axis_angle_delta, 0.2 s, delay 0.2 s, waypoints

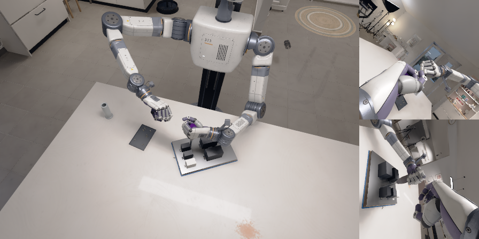R 564 -139 984, 53 31 -79, -1 93 37, 3, tips 18 34 106, 18 61 108, 7 43 74, -10 40 66, -21 39 59. L 520 -54 996, -49 -87 6, -86 47 -21, 0, tips 38 -65 101, 20 -36 72, 6 -35 72, -9 -30 70, -23 -31 70. Base. Camera 1045 81 1784, -54 -16 -83, -30 95 2

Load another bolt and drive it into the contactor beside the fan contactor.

right position: 0.0 0.0 -0.1; rotation: -0.24 -0.85 -0.47 0.8; gripper: 0.4; thumb: 0.0 -0.1 0.0; index: 0.0 0.0 0.0; middle: 0.0 0.0 0.0; ring: 0.0 0.0 -0.1; little: 0.0 0.0 0.0
left position: 0.0 -0.3 -0.1; rotation: 0.98 -0.08 0.17 0.4; thumb: -0.4 -0.3 -0.1; index: 0.2 -0.7 -1.9; middle: 0.0 -0.6 -2.1; ring: -0.2 -1.1 -2.4; little: 0.0 -0.9 -2.5
base: 0.0 -0.1 0.0
